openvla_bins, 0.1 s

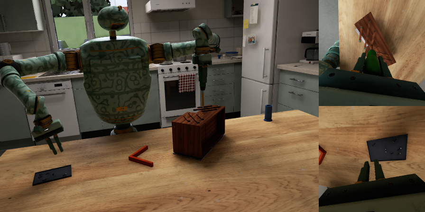R -427 186 1016, 29 90 31, -87 39 -30, 16. L 207 -127 1151, 6 96 28, 20 26 -94, 35. Base. Camera 538, -7 -96 -28

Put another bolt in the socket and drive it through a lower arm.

123 135 127 128 135 141 36 128 128 128 128 128 128 57 128 128 128
